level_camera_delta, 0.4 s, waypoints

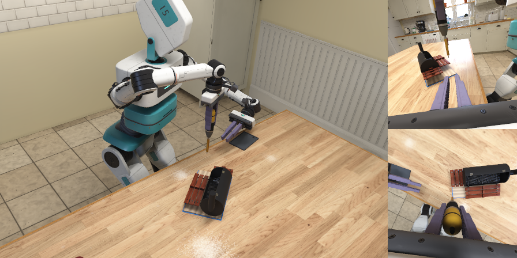R 119 830 1294, 0 100 0, -48 0 -88, 36. L 212 987 1427, -60 30 -74, -78 0 63, 16. Base. Camera 1094, 3 55 83, 100 -6 0

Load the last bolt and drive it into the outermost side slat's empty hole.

R457528437500500500490 L520508521519520482495 B500500500
